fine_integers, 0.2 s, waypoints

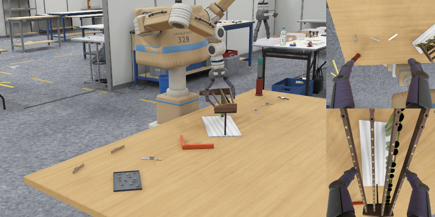R 397 -160 141, 7 6 -100, 74 67 9, 108, tips 0 -63 147, 0 62 147. L 379 266 383, 0 0 -100, 0 -100 0, 126, tips 0 75 146, 0 -74 147. Base. Camera 1466 -1803 640, -63 73 -27, 76 65 -3
39683,-16010,14132,12573,28361,1257,10830,0,-6335,14666,0,6155,14739,37873,26642,38271,-31388,34,-8,12610,0,7454,14603,0,-7405,14655,0,0,0

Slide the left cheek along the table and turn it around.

39133,-16268,14103,10527,29248,1289,9340,0,-3727,14799,0,2155,14645,37861,26652,38273,-31364,22,1,12610,0,7454,14603,0,-7406,14655,0,-4,0
